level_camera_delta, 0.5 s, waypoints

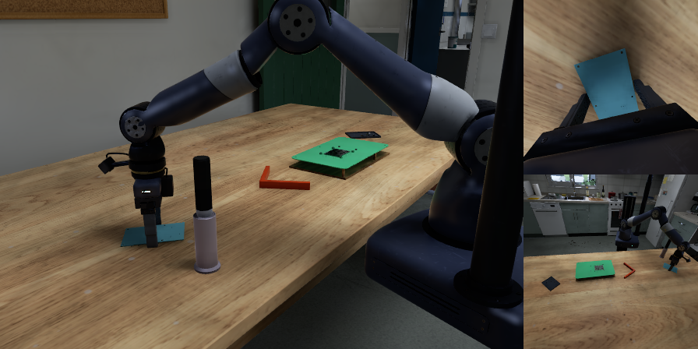R -222 402 824, 0 100 0, -14 0 99, 84. Base. Camera 417, 0 33 95, 100 1 0

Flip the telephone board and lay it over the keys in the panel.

R500500500500500500492 B500500500
